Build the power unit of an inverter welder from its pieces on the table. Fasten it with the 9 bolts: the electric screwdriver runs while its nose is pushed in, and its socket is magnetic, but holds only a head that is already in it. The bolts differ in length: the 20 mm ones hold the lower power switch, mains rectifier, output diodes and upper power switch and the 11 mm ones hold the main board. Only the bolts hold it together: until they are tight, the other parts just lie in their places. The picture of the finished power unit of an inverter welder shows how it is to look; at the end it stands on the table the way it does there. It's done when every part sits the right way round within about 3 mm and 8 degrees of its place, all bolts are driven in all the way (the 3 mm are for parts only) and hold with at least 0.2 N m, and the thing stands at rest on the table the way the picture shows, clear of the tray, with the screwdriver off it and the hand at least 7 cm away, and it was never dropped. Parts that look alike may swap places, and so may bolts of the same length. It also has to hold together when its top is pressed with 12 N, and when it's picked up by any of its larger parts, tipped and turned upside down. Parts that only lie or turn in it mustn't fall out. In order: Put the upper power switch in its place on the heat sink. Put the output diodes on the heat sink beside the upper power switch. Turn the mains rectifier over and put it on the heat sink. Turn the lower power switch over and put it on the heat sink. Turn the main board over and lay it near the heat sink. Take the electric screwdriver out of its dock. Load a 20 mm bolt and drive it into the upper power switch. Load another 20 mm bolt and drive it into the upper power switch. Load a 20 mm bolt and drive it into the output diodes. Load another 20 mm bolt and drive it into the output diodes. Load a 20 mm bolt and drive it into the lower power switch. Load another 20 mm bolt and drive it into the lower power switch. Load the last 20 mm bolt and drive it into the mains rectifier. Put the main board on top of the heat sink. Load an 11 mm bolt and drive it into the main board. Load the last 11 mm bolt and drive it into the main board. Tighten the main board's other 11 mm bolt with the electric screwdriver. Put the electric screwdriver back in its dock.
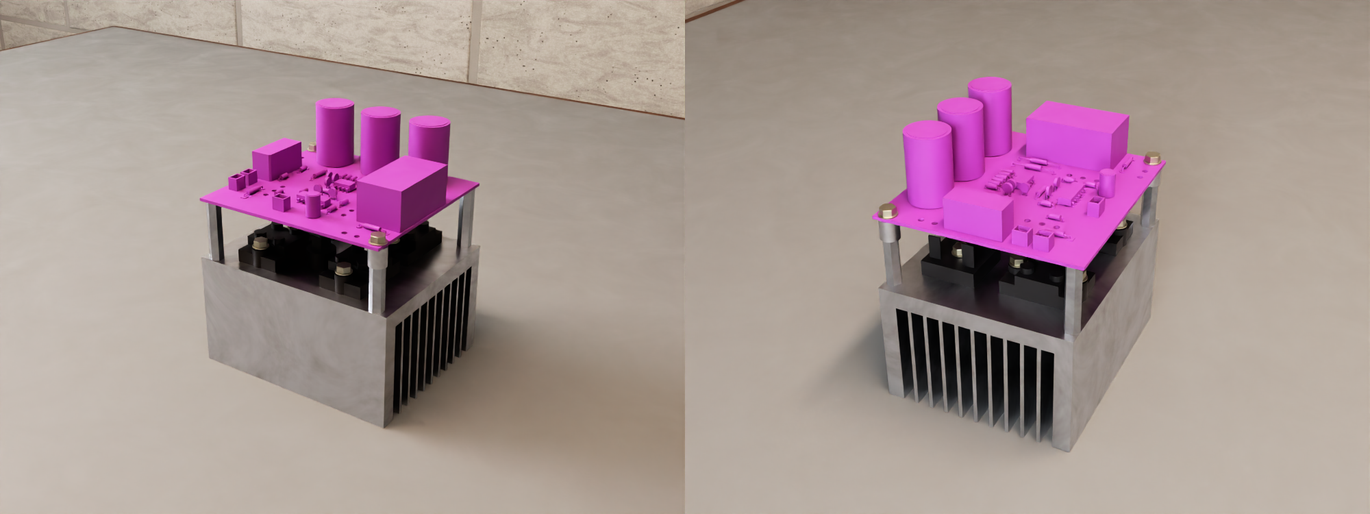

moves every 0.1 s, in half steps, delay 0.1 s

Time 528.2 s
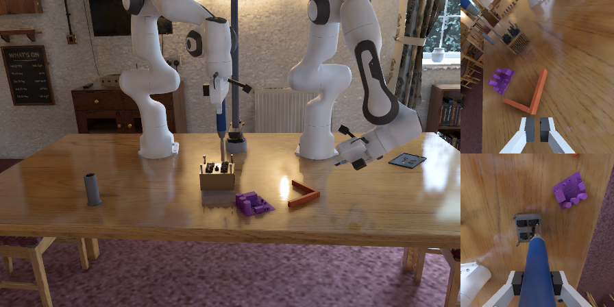C520 R488578565500600501488501401032e422485656 L588623551421557524558554562007e595497601

L609514487464524481500
L610514497464528479500
L610516511464530479500
L605516526466532479500
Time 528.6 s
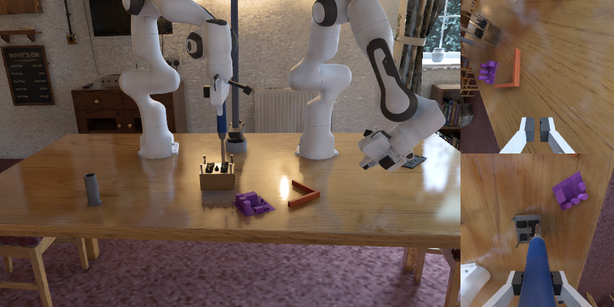C520 R488578566500600501488501401032e422485656 L611626549434572520574558534007e598497602

L600516540468532477500
L592514555468534477500
L583512568470534477500
L572512579474532478500
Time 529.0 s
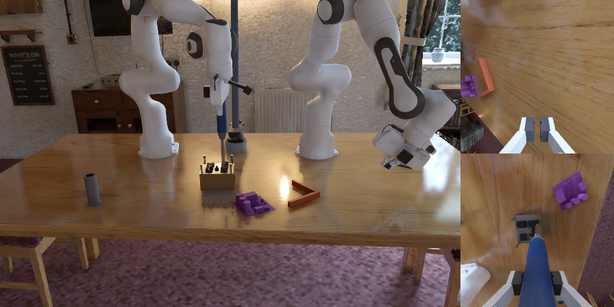C520 R488578566500600501488501401032e422485656 L632629559450585514586550500007e602494608

L567514586478532478500
L563514588480532478500
L561516590482532480500
L561516592484532479500
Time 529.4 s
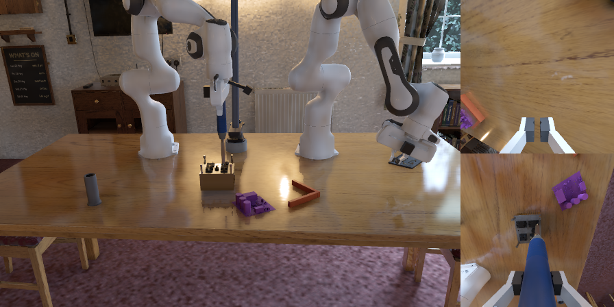C520 R488578566500600501488501401032e422485656 L646632577466594509589535472007e605491616

L561520592486532477500
L561520588486534477500
L559522587488534477500
L557522585490532477500
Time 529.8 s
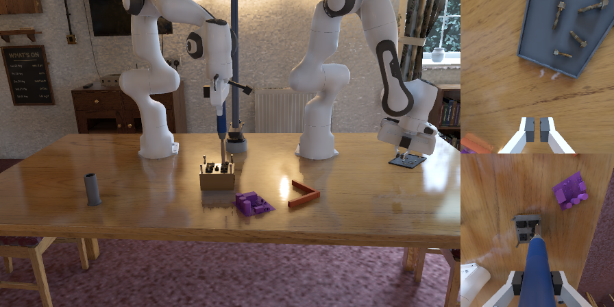C520 R488578566500600501488501401032e422485656 L659636596483598504583517447007e609490620

L550520575494528480500
L543518564496522484500
L533516547497516486500
L521512534497512490500
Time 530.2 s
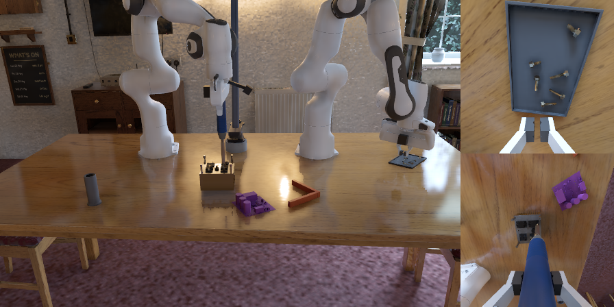C520 R488578566500600501488501401032e422485656 L669639611496600500573503431007e616493620

L512508519499506494500
hold
hold
hold
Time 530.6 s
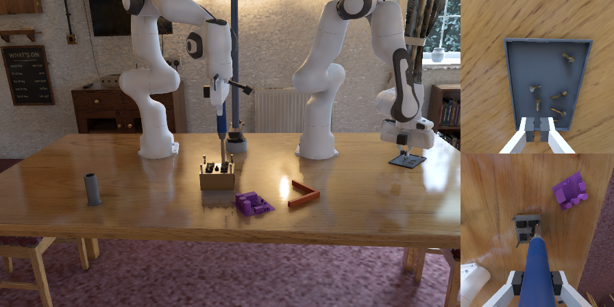C520 R488578566500600501488501401032e422485656 L671641614500600499570500428007e618493620

hold
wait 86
R500500498 L500504500
R502504498 L500516498e512512481
R502508496 L500526496
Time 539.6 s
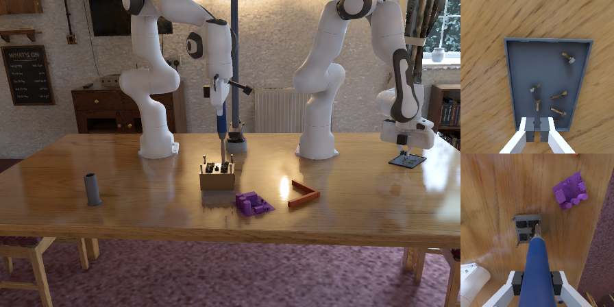C520 R488579565500600501488501401032e422485656 L671641614500600500570500429007e619494618

R502508498 L498526498
R500506500 L500518500
L500512500
L500508500
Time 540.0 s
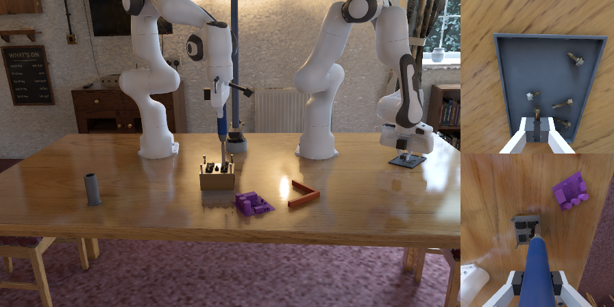C520 R488580565500600501488501401032e423485655 L671646613500600500570500428007e623498615

L500506500
L500506502
L502506502
L502504502
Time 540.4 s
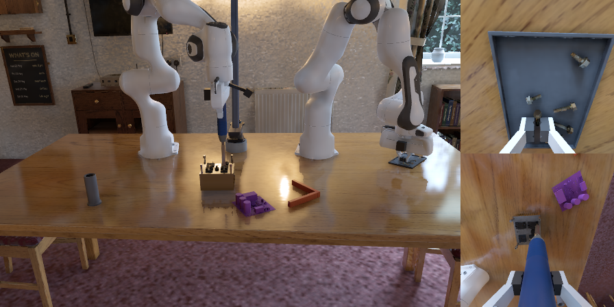C520 R488580565500600501488501401032e423485655 L671647614500600500570500429007e625498615

L502502500500500500493
hold
hold
hold
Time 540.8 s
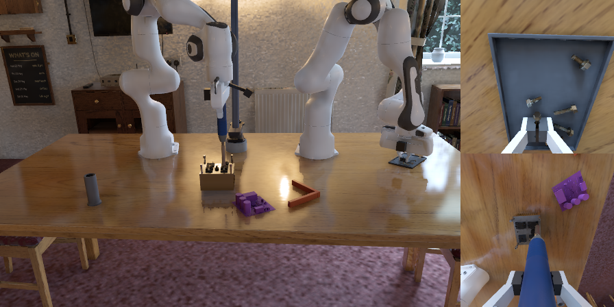C520 R488580565500600501488501401032e423485655 L671647614500600500570500429003e625499615

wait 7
L500490500
L500476500
L502468500
L498474500
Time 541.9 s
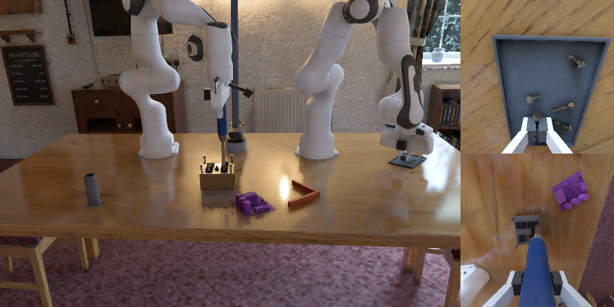C520 R488580565500600501488501401032e423485655 L671644614500600500570500429003e621496617

L498484500
hold
hold
hold
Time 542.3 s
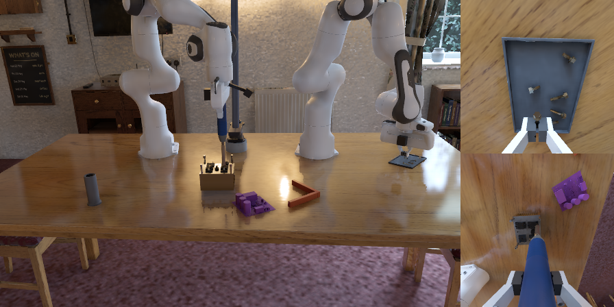C520 R488580565500600501488501401032e423485655 L671642614500600500570500429003e619494618

hold
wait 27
R500504500
R500510500
R500512500
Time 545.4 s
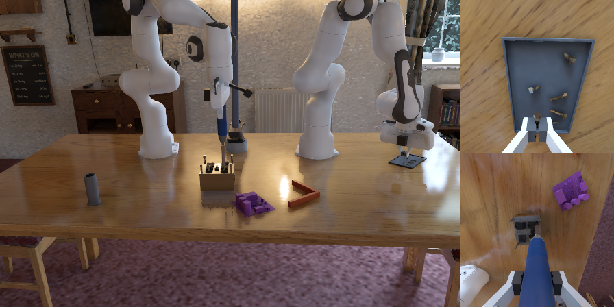C520 R488582565500600501488501401032e423485654 L671642614500600500570500429003e619494618

R500508500
R500504498
R500504498
hold
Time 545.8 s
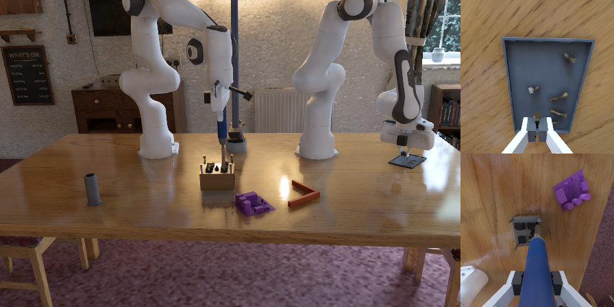C520 R488583565500600501488501401032e423486653 L671642614500600500570500429003e619494618

hold
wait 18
L500500498
R500504500 L493496489502496502500
R500508500 L483492476504492504500
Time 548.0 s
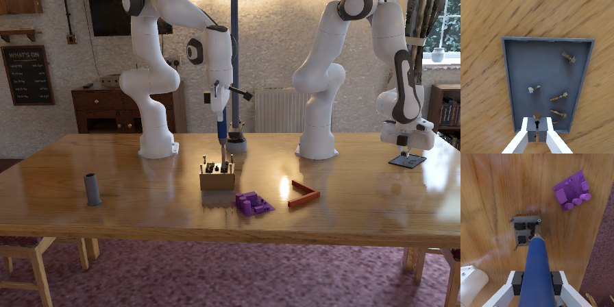C520 R488583565500600501488501401032e423486653 L670641613499600500571501429003e618494618

R500508500 L477488466507490505500
R500508500 L474488462509490507500
R500508500 L474488458509490507500
L472488457509490505500
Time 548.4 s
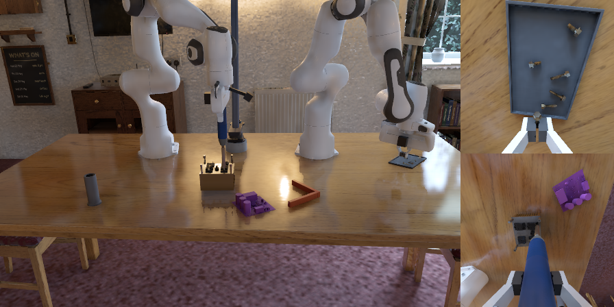C520 R488584565500600501488501401032e423486653 L665639605494600506576508436003e611492616

R500508500 L462484441511486507500
R500510500 L450482421515480511500
L441482407519478514500
L439482408519478514500
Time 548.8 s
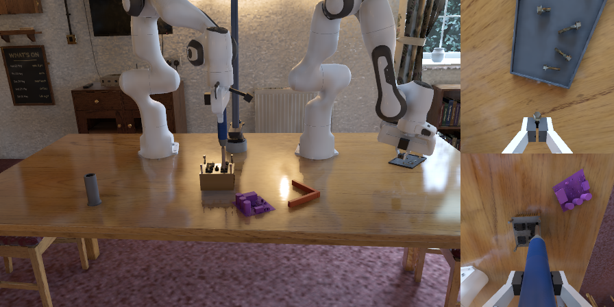C520 R488584565500600502488502401032e423486653 L655636590486598515583520448003e603491614

L439482408521476512500
R498508500 L439482408521476510500e466514461
L437482408523478510500
L435482410523478510500
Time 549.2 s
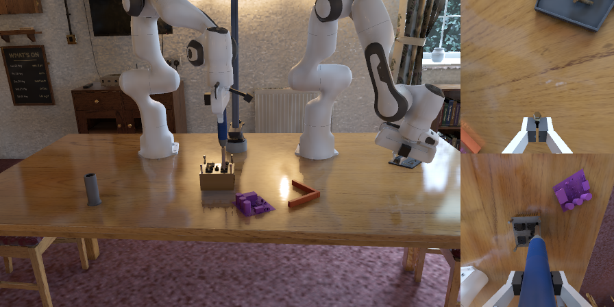C520 R488584565500600502488502401032e423486653 L642632570475593528589533468003e596494607

R500508500 L429482415525476510500
L424482421525476510500
R500508500 L419482434527476509500
R500508502 L414482444529476509500
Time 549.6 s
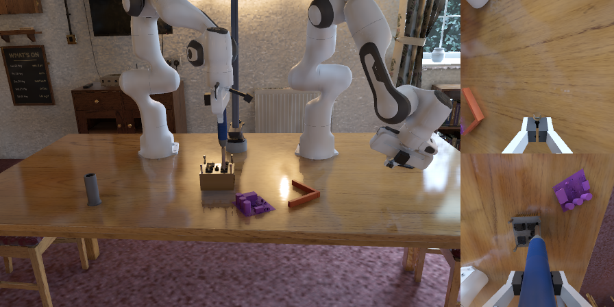C520 R488585565500600502488502401032e423486652 L626628554464585540590542492003e591499599

L409482457529478509500
R500508500 L404480469531478507500
L400480484531478507500
R498508500 L397480496531480505500
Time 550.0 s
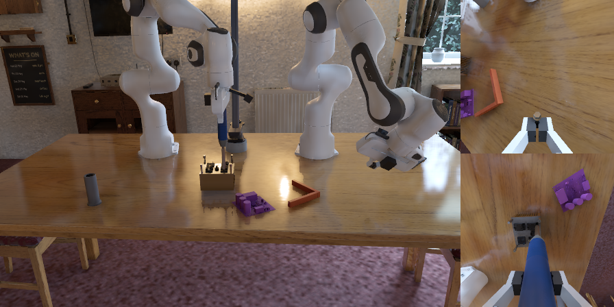C520 R488585565500600502488502401032e423486652 L606623547454573551588545516003e587502595

L394480508533482505500e474504497
R500508500 L393478519533482505500
R500510500 L392480527533484505500
L393482533530484503500
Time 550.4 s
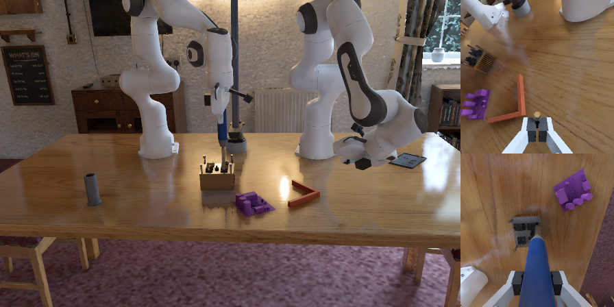C520 R488585565500600502488502401032e423486652 L581618551445557561583539540003e582502596

L393482537530486503500
L395480537530486503500
L395480537532488501500
R500510500 L393484537532488501500
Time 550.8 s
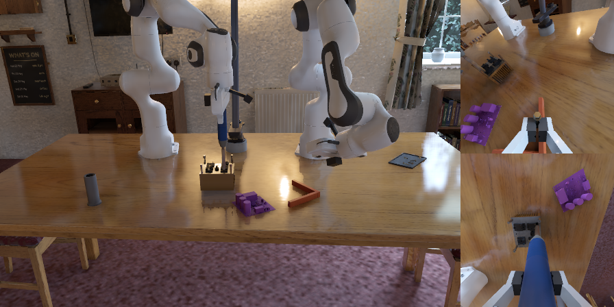C520 R488585565500600502488502401032e423486652 L561615558440544566580529553003e577500598

L391490537532488501500e468508499
R500510500 L393496535534490501500
L397504534534492501500
R500510500 L402508530532492501500
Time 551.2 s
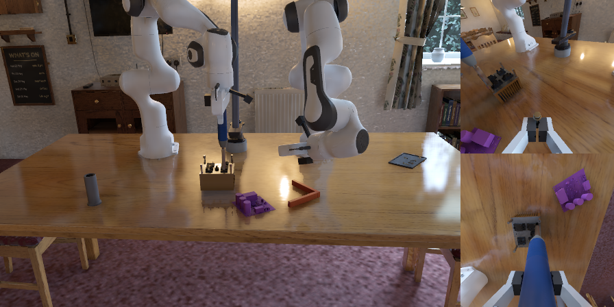C520 R488585565500600502488502401032e423486652 L539613566436527571576513564003e570503598

L414514527528492501500
L428514521522494500500
L449514515516496500500
L467508509510496501500
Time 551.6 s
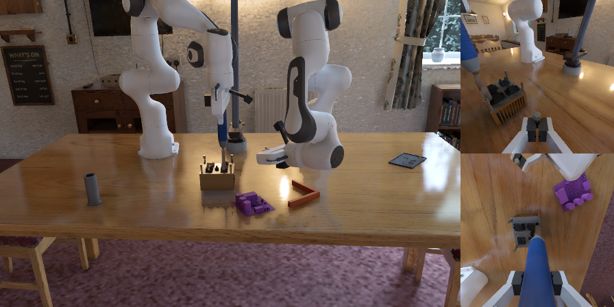C520 R488586565500600502488502401032e423486652 L523616571434514573574500567003e565507594

L484506504
L494502501
hold
L500500500
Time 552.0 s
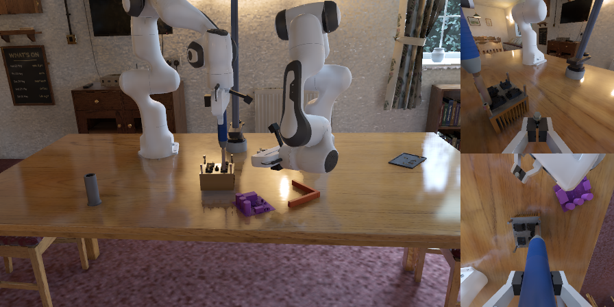C520 R488586565500600502488502401032e423486652 L521617571433513573573500568003e564508594

hold
hold
hold
hold
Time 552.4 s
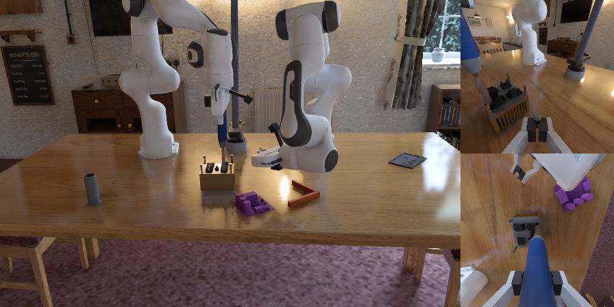C520 R488586565500600502488502401032e423486652 L521617571432513573573500568003e564508594

hold
hold
hold
hold
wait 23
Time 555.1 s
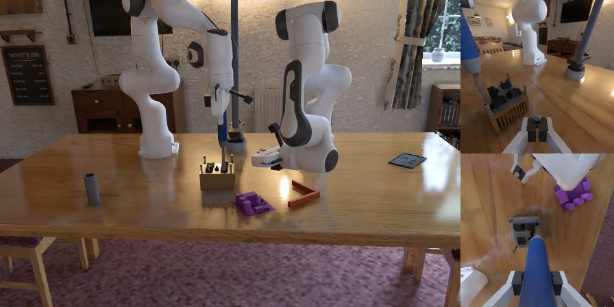C520 R488586565500600502488502401032e423486652 L521617571432513573573500568003e564508594

hold
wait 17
R500504500
R500496500
R500484500
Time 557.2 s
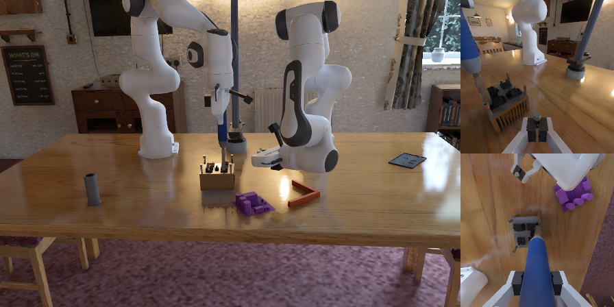C520 R488585565500600502488502401032e423486652 L521617571432513573573500568003e564508594

R500468502
R504450502
R520434502
R543434506
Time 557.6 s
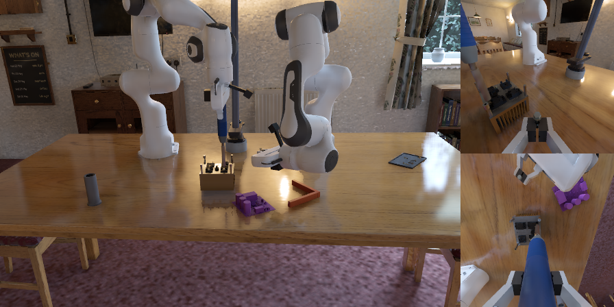C520 R489578565500600501488501401032e423485656 L521617571432513573573500568003e564508594

R573444511
R592464515
R596476515
R588476513
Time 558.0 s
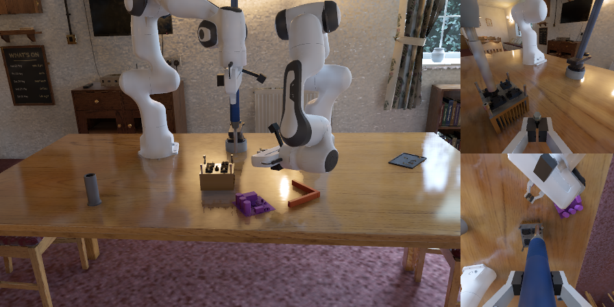C520 R504568568500600501487501401032e426487651 L521617571433513573573500568003e564508594

R573478511
R559482510
R541490506
R526494503
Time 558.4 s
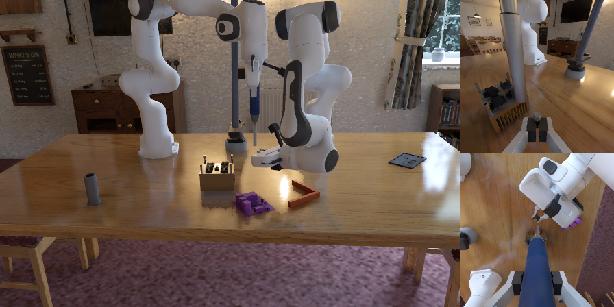C520 R519564570500600501488501401032e429489645 L521617571432513573573500568003e564508594

R512496501
hold
hold
hold
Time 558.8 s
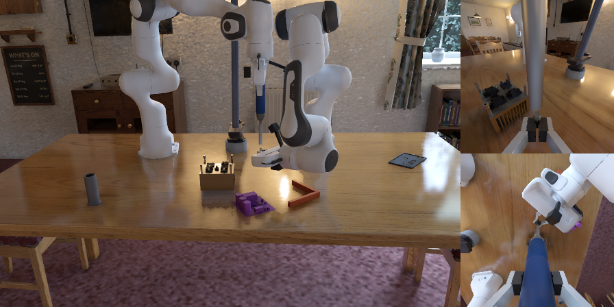C520 R521564570500600501488501401032e430489644 L521617571432513573573500568003e564508594

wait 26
R500500500
R500508502
R500516502
R500518502
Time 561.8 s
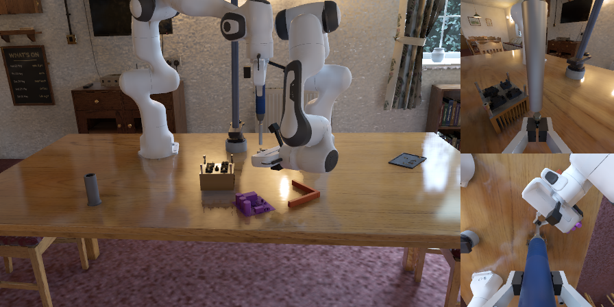C520 R521565570500600501488501401032e430489644 L521617571432513573573500568003e564508594

R502514500
R502512500
R500512500
R498514500
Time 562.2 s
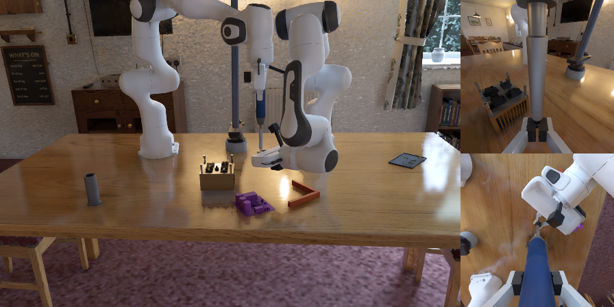C520 R522568570500600501488501401032e430490643 L521617571433514573573500568003e564508594

R498514500
R500512500
R500510500
hold
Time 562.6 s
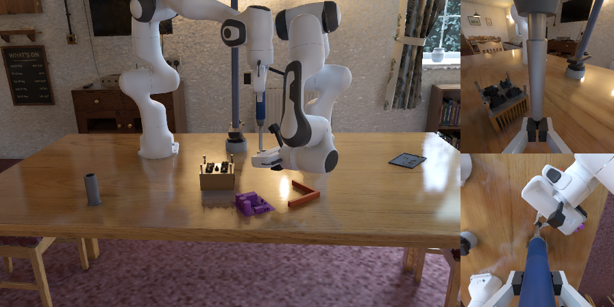C520 R522570570500600501488501401032e431490643 L521617571433514573573500568002e564508594

hold
R498500500
R498496500
R500496500
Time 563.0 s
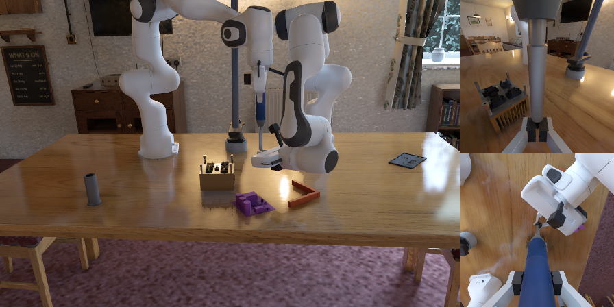C520 R521569570500600501488501401032e430490643 L521617571433513573573500568003e564508594

hold
R500500500
hold
hold
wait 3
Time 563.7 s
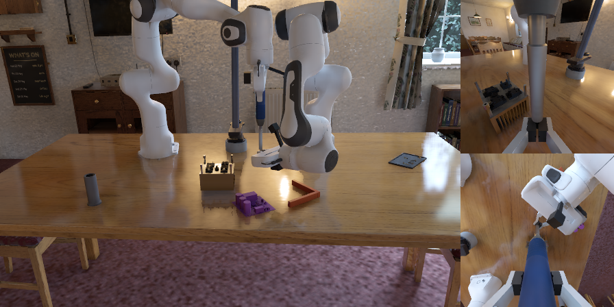C520 R521569570500600501488501401032e430490643 L521617571432513573573500568002e564508594

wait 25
L500500500500500500514
L500500500500500500511
hold
hold
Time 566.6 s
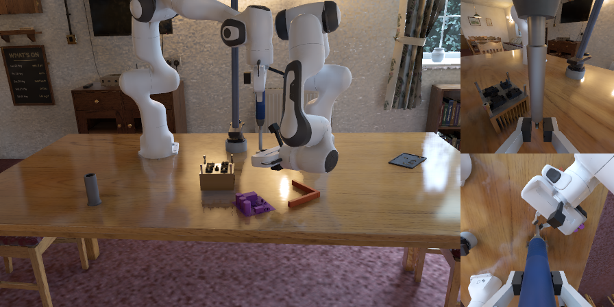C520 R521569570500600501488501401032e430490643 L521617571432513573573500568013e564508594

hold
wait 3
L506498495
L517496484
R496494500 L536498474498500496500
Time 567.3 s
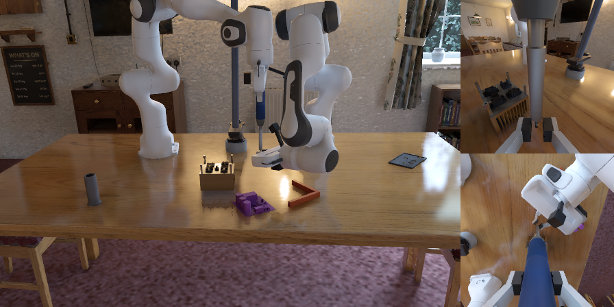C520 R521569570500600501488501401032e430490643 L523616570433513573573500568013e565508594

R486488501 L563504468493500491500
R466482501 L587508465489498487495e518494498
R438486502 L601512464484498483500
R412494503 L603514466482500482500
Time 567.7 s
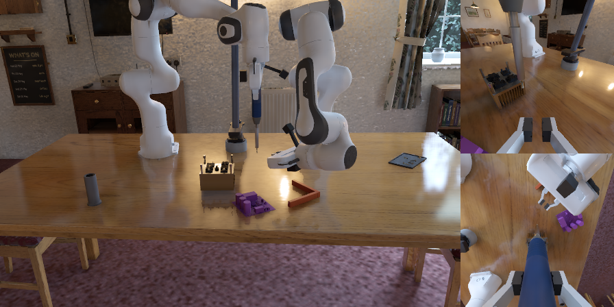C520 R514567571501600501488501401032e427487649 L539618563433525570572499569007e569507593

R400498506 L605512465482502482500
R398502506 L605512465482500482500
R408512507 L607512465482500480500
R426526505 L609512467482500480500
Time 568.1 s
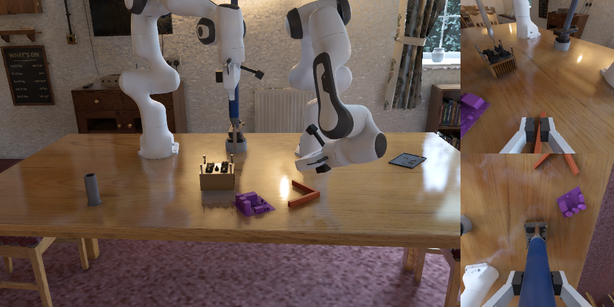C520 R494568572501600501488501401032e422484663 L562621556438542566572498569007e574505593

R460540504 L607512467482500482500e514498499
R488546501 L607514467482500482500
R500538502 L605514469482500480500
R502522500 L608514473480500478500
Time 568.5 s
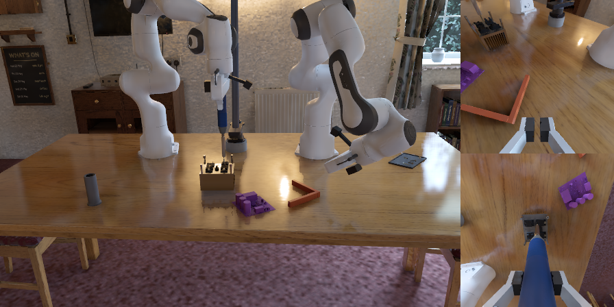C520 R488577572500600501488501401032e422484662 L584623549444558559571497570007e578506592

R502506500 L611514481480500478500
L612514491480500478500
L611514503478500478500e513492507
L610516515478498478500
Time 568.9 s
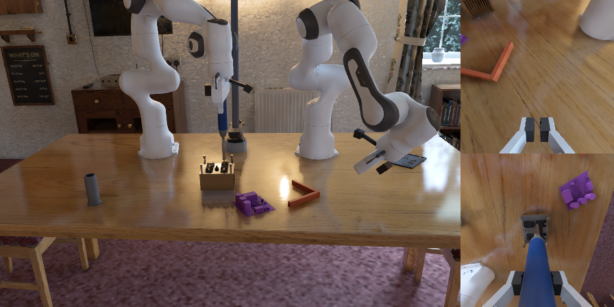C520 R489578572500600501488501401032e422484662 L608626547454574549571497571007e582504592

L605516530478498476500
L601516546478498476500
L590514559478500476500
L584514572480500478500
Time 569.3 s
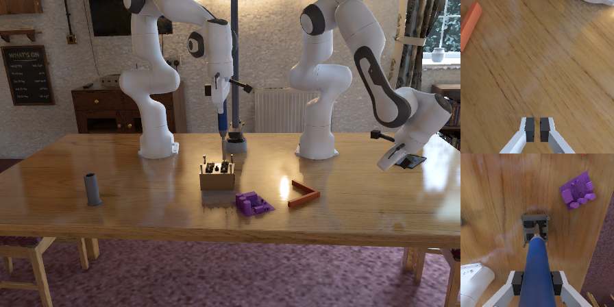C520 R489578572500600501488501401032e422484662 L631630557468588534569498572007e586500597

L576514579480500480500
L573516585480498480500e517478534
L569518588480498480500
L569520588482498480500
